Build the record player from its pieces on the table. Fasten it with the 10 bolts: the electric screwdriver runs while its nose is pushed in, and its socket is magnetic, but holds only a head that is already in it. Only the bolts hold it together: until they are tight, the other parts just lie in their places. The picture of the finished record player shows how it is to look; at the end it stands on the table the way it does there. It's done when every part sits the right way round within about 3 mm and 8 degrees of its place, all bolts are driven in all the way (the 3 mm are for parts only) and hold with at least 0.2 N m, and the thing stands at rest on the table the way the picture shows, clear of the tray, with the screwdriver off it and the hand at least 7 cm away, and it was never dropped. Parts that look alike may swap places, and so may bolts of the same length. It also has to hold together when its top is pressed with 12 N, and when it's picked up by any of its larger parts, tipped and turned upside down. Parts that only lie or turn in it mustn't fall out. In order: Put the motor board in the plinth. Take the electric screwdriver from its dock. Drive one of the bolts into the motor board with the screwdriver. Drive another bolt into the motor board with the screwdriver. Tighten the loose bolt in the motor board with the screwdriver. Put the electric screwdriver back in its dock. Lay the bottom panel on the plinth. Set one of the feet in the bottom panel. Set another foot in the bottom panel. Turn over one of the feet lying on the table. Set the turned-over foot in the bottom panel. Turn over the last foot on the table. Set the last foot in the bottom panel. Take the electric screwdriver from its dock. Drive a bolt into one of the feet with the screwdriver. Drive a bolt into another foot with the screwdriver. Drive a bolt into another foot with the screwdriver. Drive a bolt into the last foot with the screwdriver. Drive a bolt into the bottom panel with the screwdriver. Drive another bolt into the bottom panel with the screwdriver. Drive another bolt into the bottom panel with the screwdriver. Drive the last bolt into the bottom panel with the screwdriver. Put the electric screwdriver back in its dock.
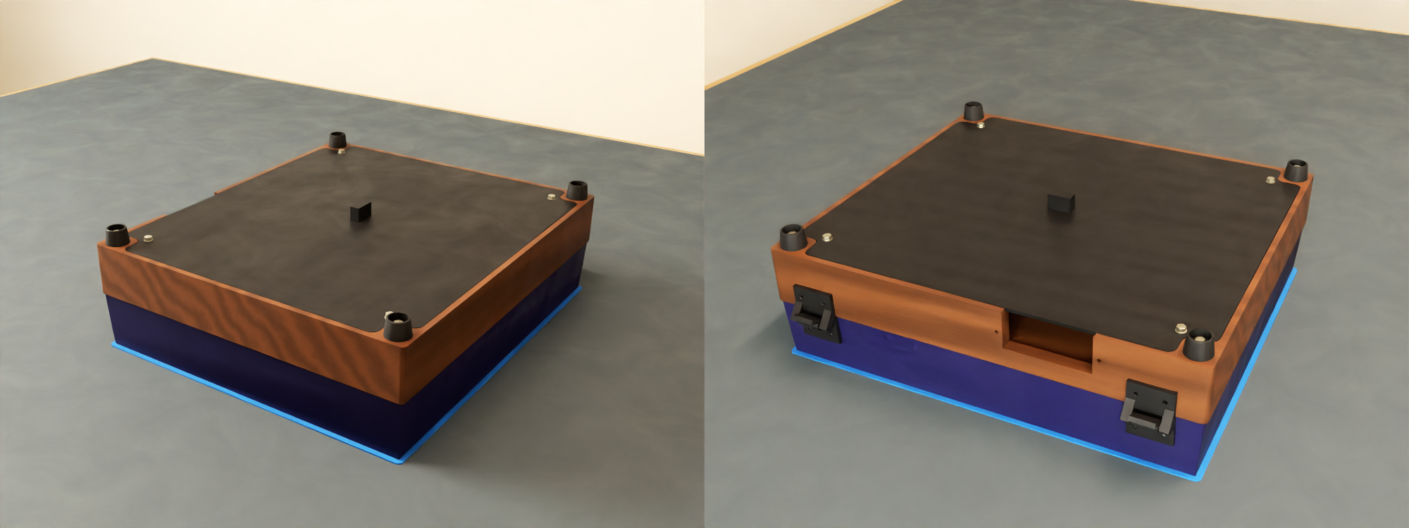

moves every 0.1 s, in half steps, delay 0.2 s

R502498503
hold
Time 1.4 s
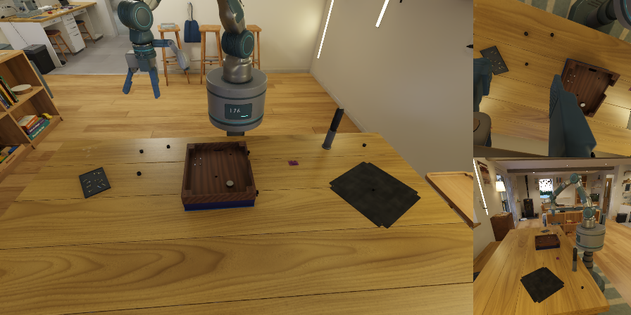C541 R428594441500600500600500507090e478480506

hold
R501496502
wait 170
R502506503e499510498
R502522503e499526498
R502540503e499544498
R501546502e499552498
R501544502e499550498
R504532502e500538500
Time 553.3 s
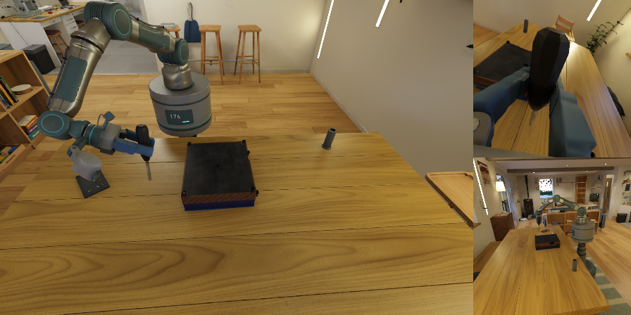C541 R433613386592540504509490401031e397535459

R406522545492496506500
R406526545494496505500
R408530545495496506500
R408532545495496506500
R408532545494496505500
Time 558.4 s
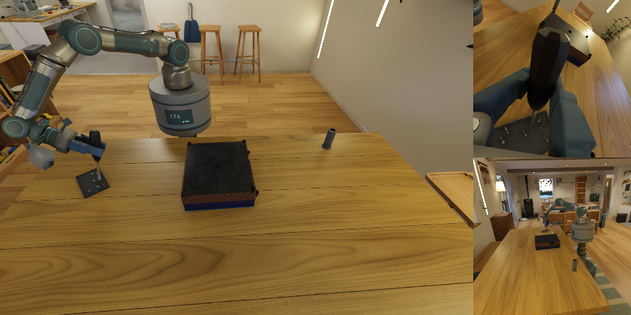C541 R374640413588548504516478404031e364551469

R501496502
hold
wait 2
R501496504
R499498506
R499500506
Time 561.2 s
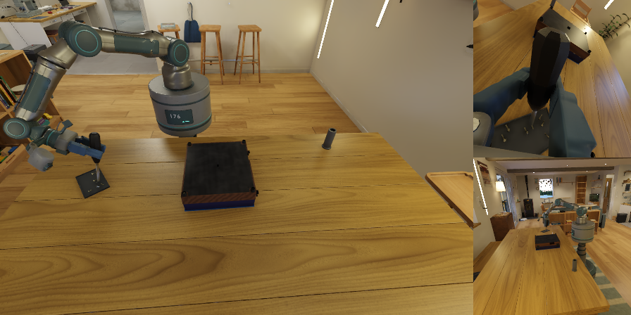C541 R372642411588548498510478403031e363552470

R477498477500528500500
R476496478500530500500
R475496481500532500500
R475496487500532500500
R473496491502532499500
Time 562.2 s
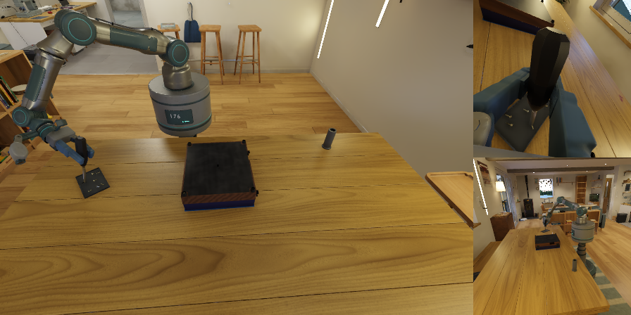C541 R359642402577546456461480410031e358545478

R462494509505526484500
R463494514504526482500
R465496517503524485500
R469496519503520488500
R475496517501514492500
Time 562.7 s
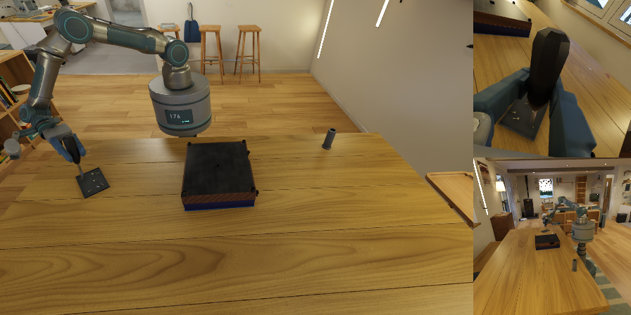C541 R348641404569538438436491423031e352545485

R481496515501508494500
R486498508
R491498504
R490498503
R490498500
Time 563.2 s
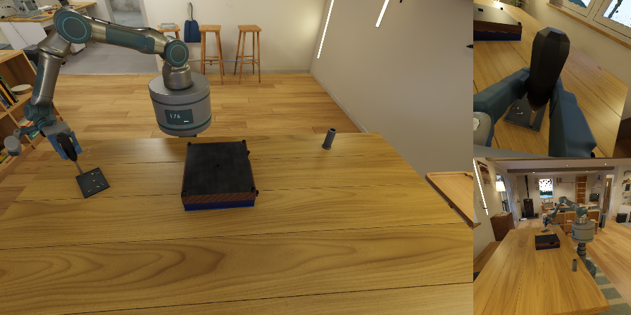C541 R343640406567534434431495428031e349546487

R493498500
R497498500
R498498501
R498498501
hold
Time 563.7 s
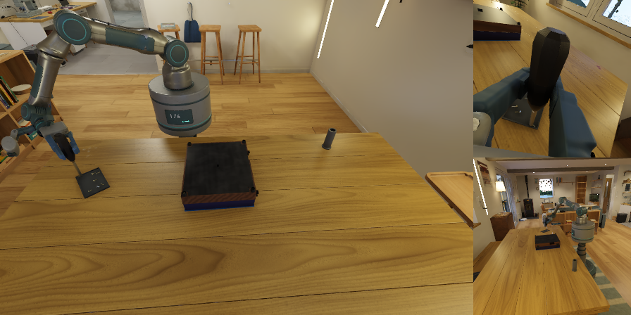C541 R341640406566534434431495428031e349547487

hold
hold
hold
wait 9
R502496503
R504496502
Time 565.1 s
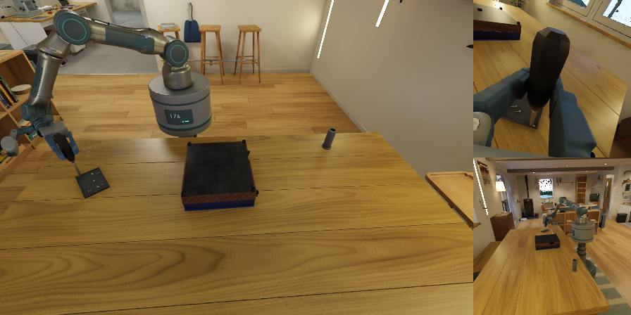C541 R341640406566534434431495428031e349547487

R506492501
R504486502
R508482507498500504500
R513482510493500508500
R523480513489502516500
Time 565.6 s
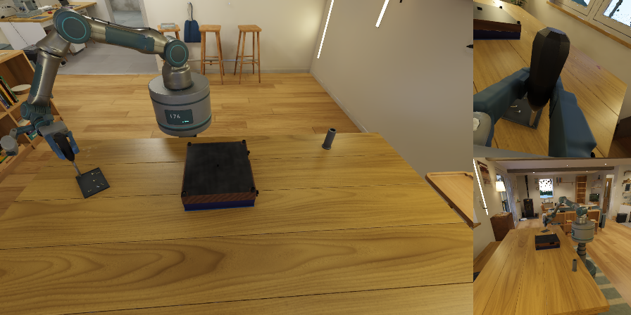C541 R342639406566536434431494428031e349545488

R532478518486500521500
R540478522483500528500
R545486526483498533500
R547492522485498537500
R546500520488496537500
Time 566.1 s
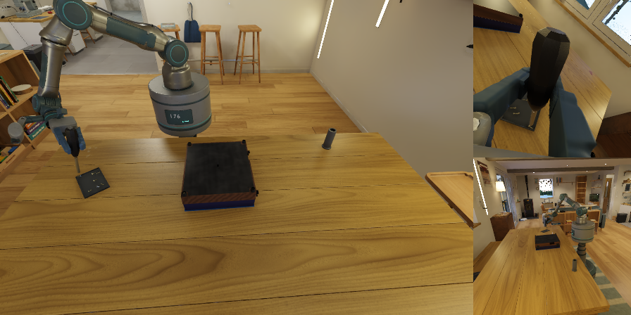C541 R350635410557539428434470431031e355531491

R545508519491496537500
R545516519491494537500
R544522514494492538500
R541530514496492538500
R538536514501490537500
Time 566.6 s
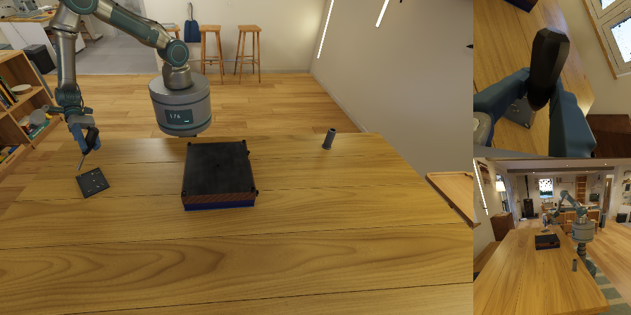C541 R360638414546548425449445434031e362523491

R537542515504488538500
R532546516505486536500
R529550518505484536500
R525552519508484534500
R521550517509484531500
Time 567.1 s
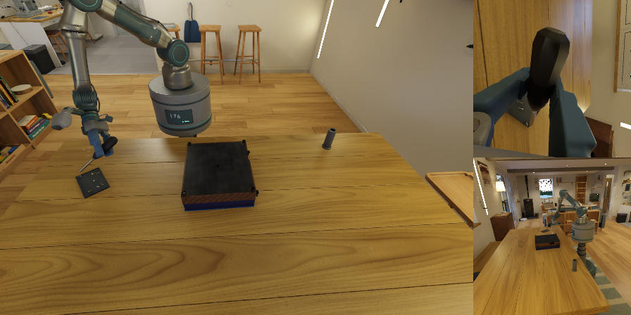C541 R369651417534564431481433429031e369520486

R515542513507488522500
R511532511505492514500
R506520508503496508500
R502508503
hold
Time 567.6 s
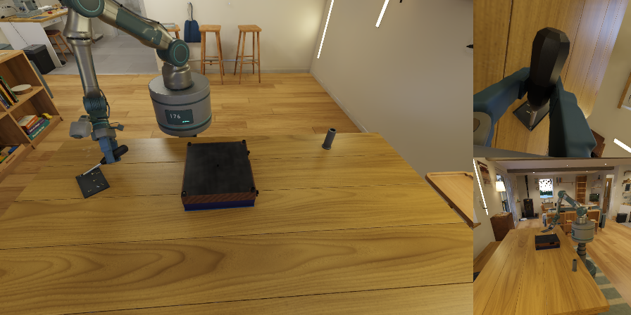C541 R372661420528572437499434424031e371523482

hold
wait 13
R500496503
R495496504
R491496502
R488496501
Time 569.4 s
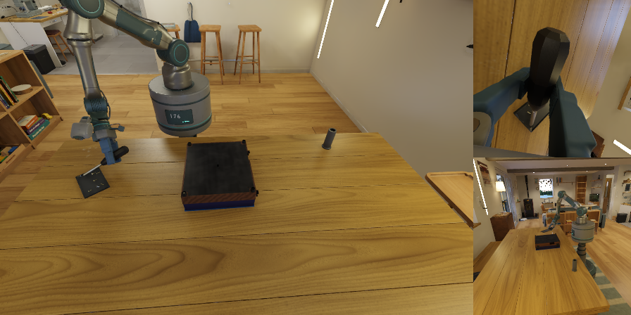C541 R372662420528573437500435424031e371524481

R488496501
R490496500
R493496498
R495496496
R496496498
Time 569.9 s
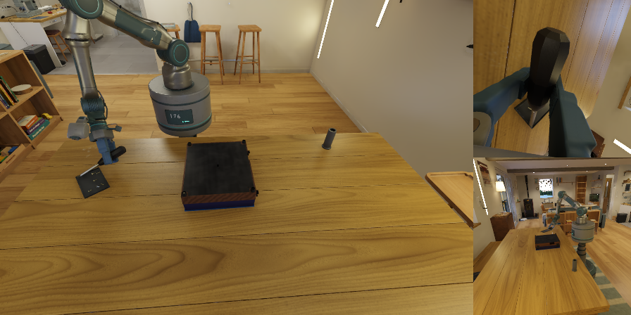C541 R369662419528573437500435424031e370524482

hold
hold
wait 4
R500496500503500500500
R501500502512494506500
R501504504526488511500
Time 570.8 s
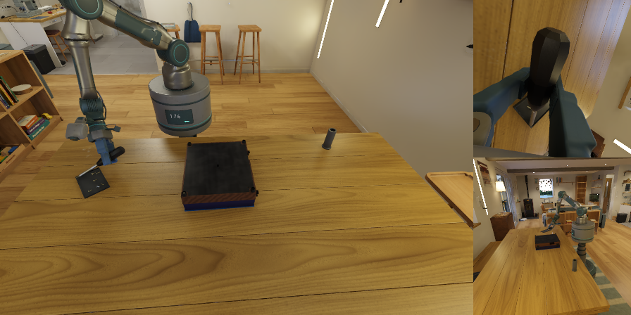C541 R369662419528573438501435424031e370524482

R502506506532484516500
R500506507534484514500
R499506508532484516500
R499506508533482517500
R498506507533482517500
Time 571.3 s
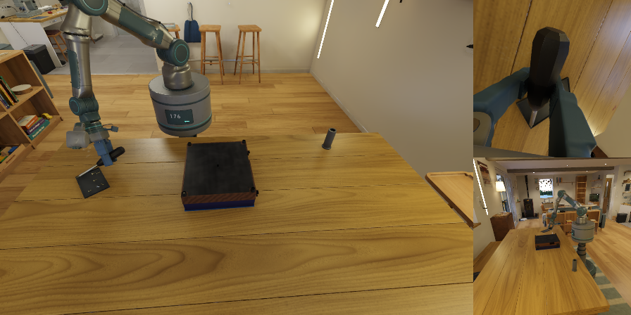C541 R369664420526588460515455412031e376522480

R496504508535484516500
R497504510535482516500
R497504510533482517500
R499502511532482516500
R499500511534482514500
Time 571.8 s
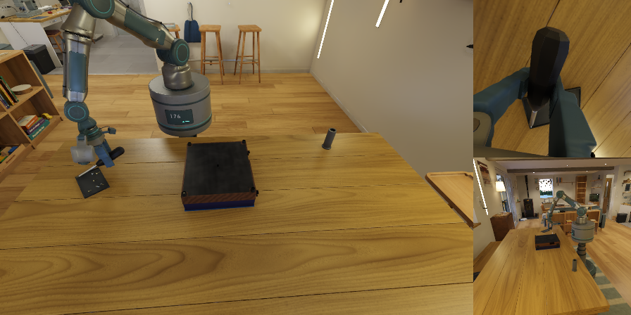C541 R368667422515599495534490407031e384524472

R496502511535482516500
R496500511535482516500
R496500511535482516500
R494500512534482514500
R495500514534482514500
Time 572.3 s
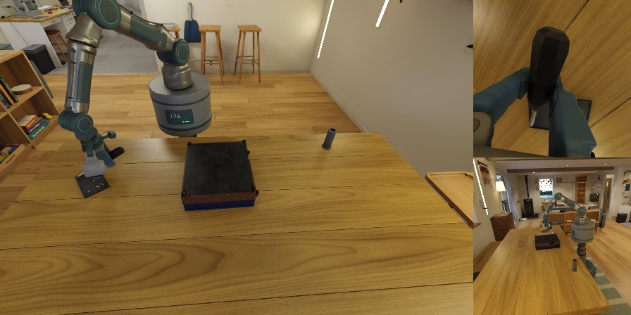C541 R368668425500597526547523415031e391531464

R494498512535482513500
R494498512535482513500
R494498512535482513500
R494498512535482513500
R494496512535482513500
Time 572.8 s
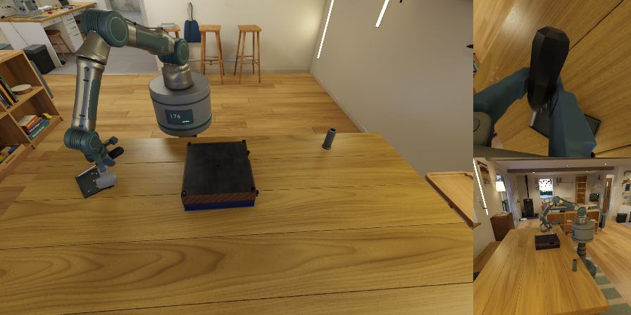C541 R366668428482584552553553433031e397543455

R496496508524488509500
R498496504510494503500
hold
hold
hold
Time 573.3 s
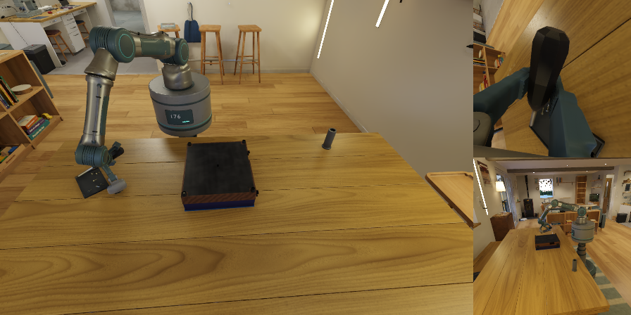C541 R366668429472573563554566447031e400551451

hold
R498496501
R498494501
R498492501
R497492500
R498492501
R502490503
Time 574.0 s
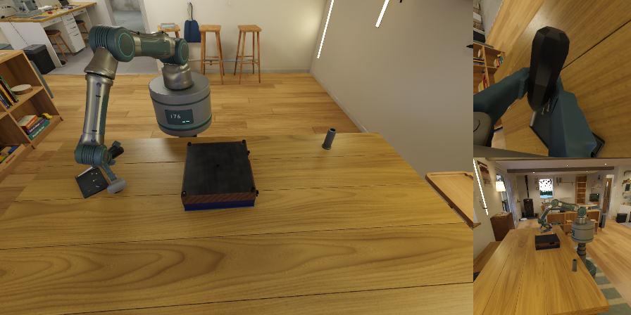C541 R365667429472573563554566448031e400551451

R505490504
R508488504
R508488507
R506486511
R504486512
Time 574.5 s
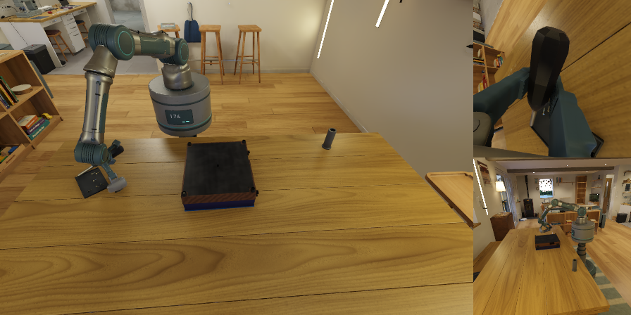C541 R366666430472573563554566448031e401549452

R501488512
hold
hold
hold
hold
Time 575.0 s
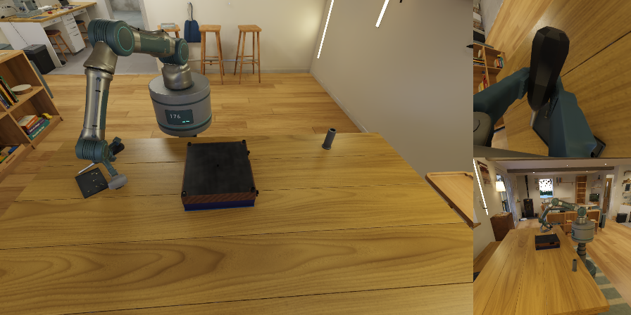C541 R366664431473573563554566448031e401547453

hold
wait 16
R506490501
R512482499499502498500
R528470494496504495500
R545460486493508490500
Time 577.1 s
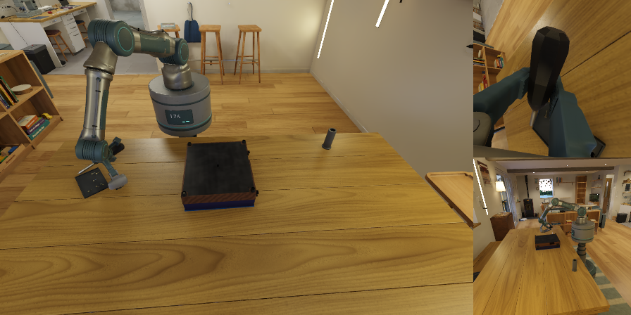C541 R367664431473573563554566448031e401546453

R567452476492512486500
R585450470490516480500
R596450464489518479500
R602448462487520477500
R604448461487520477500
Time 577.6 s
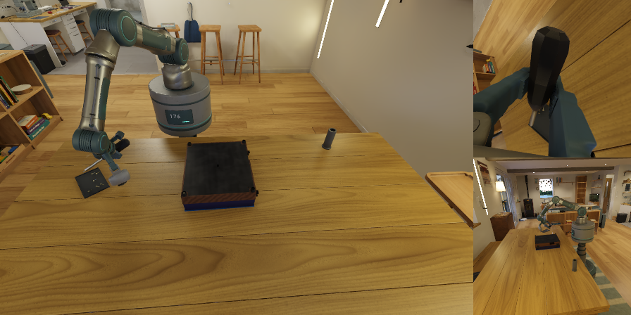C541 R382654426487579559556555438031e406537456

R602448462486520475500
R600450463488520474500
R597450466488522474500
R596452464489522476500
R599454465489522476500
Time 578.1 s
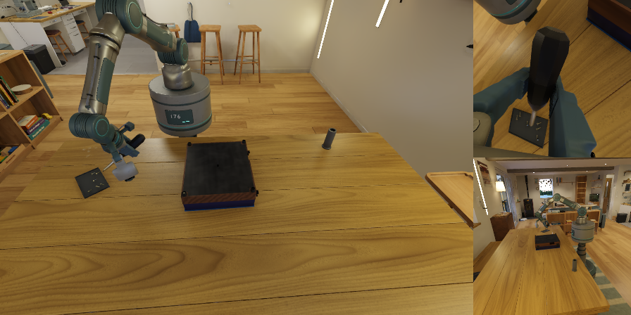C541 R405643417511585551554538425031e410530459

R600454463489522476500
R599454462487522477500
R596456461489522476500
R594458465489522476500
R593458467490524477500
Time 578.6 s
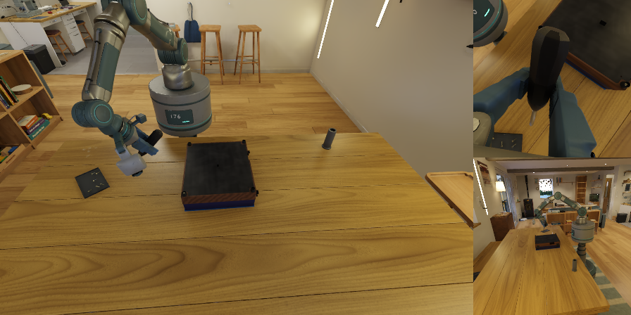C541 R432632406539585536544518412031e416524462

R592456465490524477500
R589458465492524476500
R587462466492524476500
R587464466492524476500
R587464466493524478500
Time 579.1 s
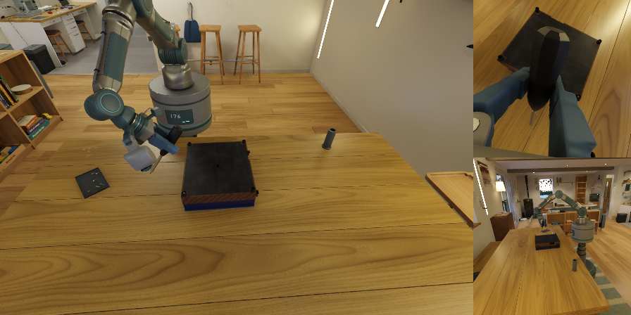C541 R455622397561577520527504404031e421520464

R586466464493524478500
R585468463493524478500
R583470464496526478500
R583472467496526478500
R580474466496526478500
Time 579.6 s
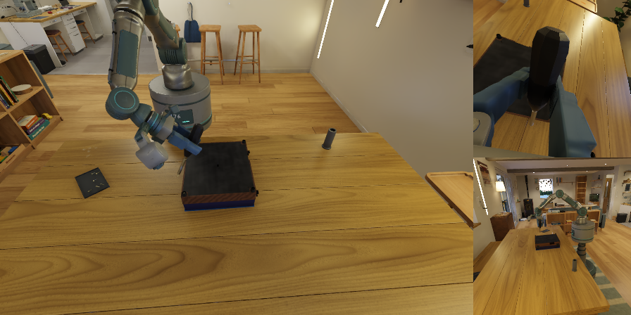C541 R478615387577564501506494400031e427519465

R578476468496524478500
R578480468499524478500
R578484468500526480500
R577486469501526479500
R575484470501526479500
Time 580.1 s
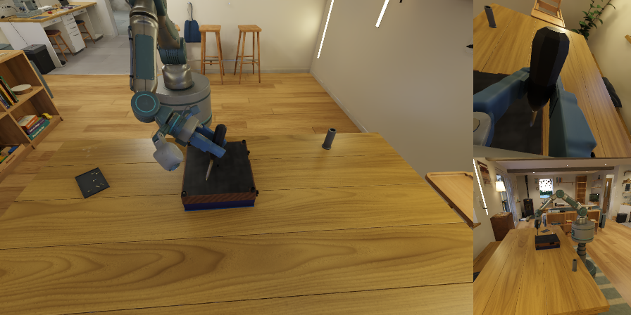C541 R498610378585549482484493402031e435520465

R573488470501526479500
R573492470500524480500
R562500473502522483500
R547504479502518486500
R529508488501512492500
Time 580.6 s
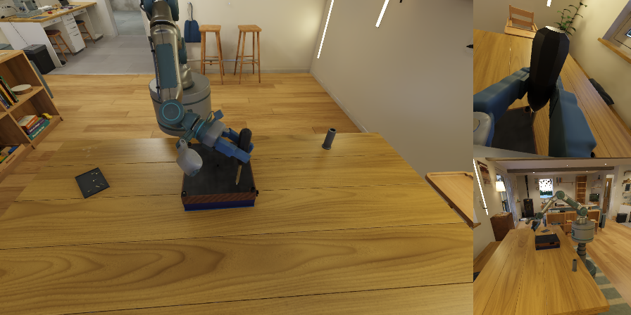C541 R518608370587534464462499407031e445524464

R514508495501506494500
R502502499
hold
hold
hold
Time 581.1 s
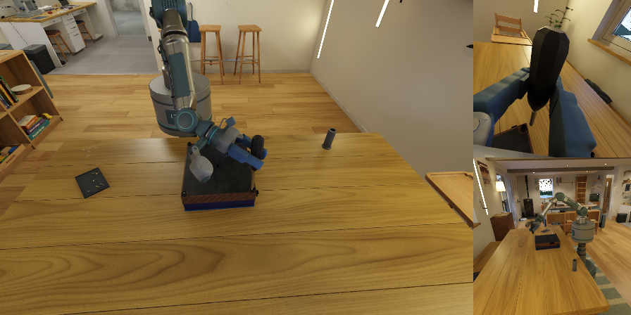C541 R524611367586530458456502410031e448527463

hold
hold
hold
hold
hold
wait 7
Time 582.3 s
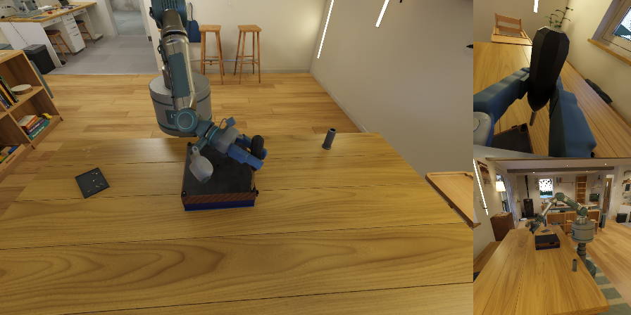C541 R523611367586530458456502410031e448527463

hold
hold
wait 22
R500498507
R501500514
R504504522
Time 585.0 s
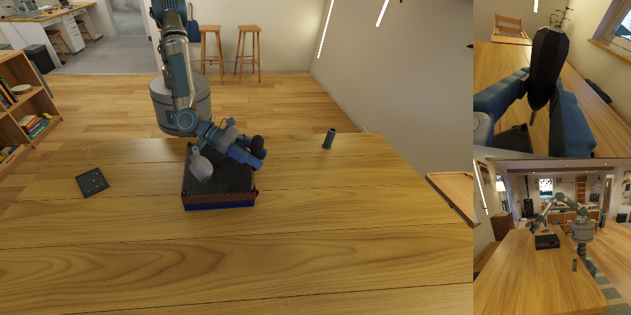C541 R524611367586530458456502410031e448527463

R505508526
R504510522
R501508512
hold
hold
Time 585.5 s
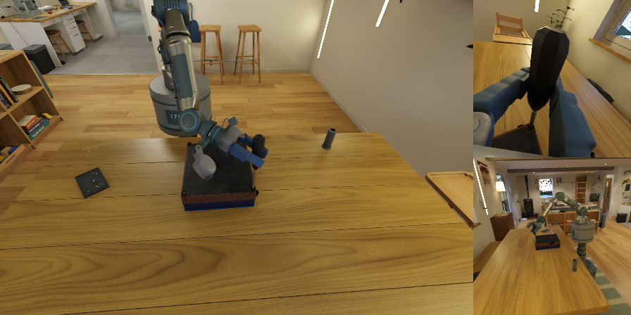C541 R525613372586530458455502411031e450526464

R497496502
hold
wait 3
R497498502
R500500503
hold
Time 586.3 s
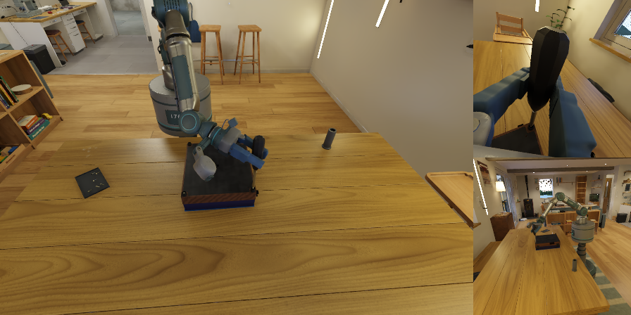C541 R525614372586530458456502410031e450527463

R500498503
R497498502
R497500502
hold
R497500502
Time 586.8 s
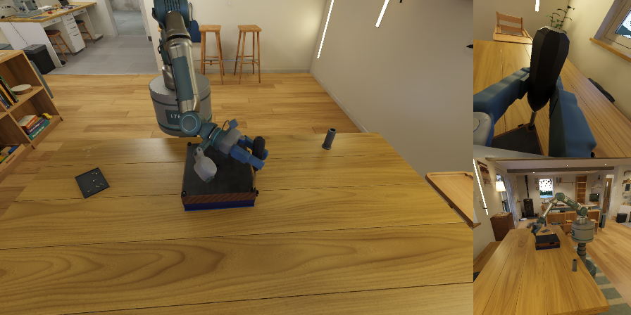C541 R525615372586530458456502410031e450527463

R497496502
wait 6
R496496501
hold
R497494500
hold
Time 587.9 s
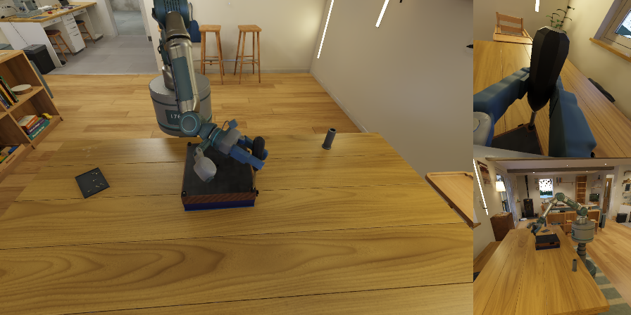C541 R525615372586530458456503410031e450528463

R500496500
R500494503
R499496506
hold
R496498505
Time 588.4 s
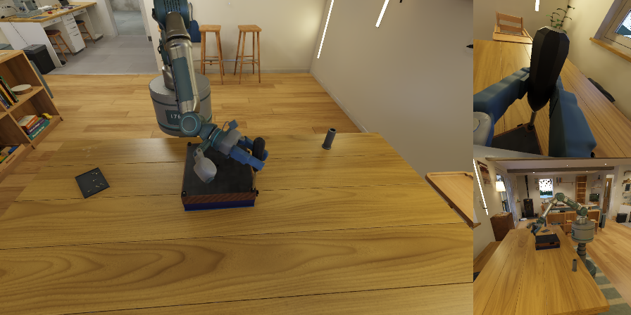C541 R525615372586530458455502410031e450528463

hold
R494498502
hold
R496498501
R497498500
